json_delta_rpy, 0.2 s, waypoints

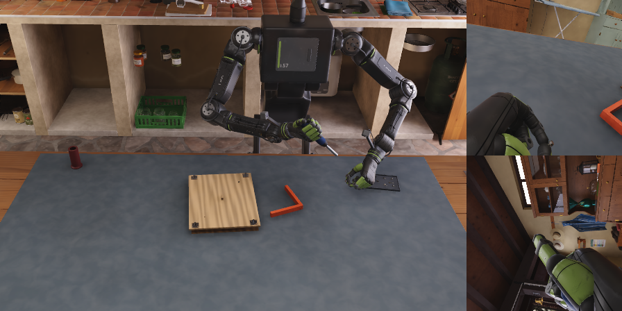R 504 43 386, 2 72 70, 100 4 -7, 0, tips 65 95 80, 22 45 72, 5 44 73, -11 41 73, -29 45 71. L 456 188 55, 6 -76 -65, -100 -6 -1, 0, tips 18 -39 106, 19 -52 107, 6 -44 71, -10 -41 62, -21 -40 57. Base. Camera 1916 -252 1201, -82 0 -57, 0 100 1

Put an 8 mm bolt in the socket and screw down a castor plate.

{"right": {"position": {"x": -0.7, "y": -0.1, "z": 0.9}, "rotation": {"roll": 0.4, "pitch": -0.2, "yaw": 0.0}, "thumb": {"thumb_x": -0.8, "thumb_y": 0.3, "thumb_z": -0.6}, "index": {"index_x": 0.1, "index_y": 0.1, "index_z": -4.3}, "middle": {"middle_x": 0.2, "middle_y": 1.0, "middle_z": -4.4}, "ring": {"ring_x": -0.1, "ring_y": 0.0, "ring_z": -4.7}, "little": {"little_x": -0.1, "little_y": 0.1, "little_z": -1.1}}, "left": {"position": {"x": 4.0, "y": -4.8, "z": 1.5}, "rotation": {"roll": -4.4, "pitch": -0.3, "yaw": 0.0}, "thumb": {"thumb_x": 0.0, "thumb_y": -0.7, "thumb_z": -0.3}, "index": {"index_x": -0.1, "index_y": 0.8, "index_z": -0.9}, "middle": {"middle_x": -0.1, "middle_y": -0.1, "middle_z": 0.2}, "ring": {"ring_x": -0.1, "ring_y": 0.0, "ring_z": 0.4}, "little": {"little_x": 0.3, "little_y": 0.4, "little_z": -0.5}}, "base": {"forward": -0.1, "left": 0.0, "turn_left": 0.0}}
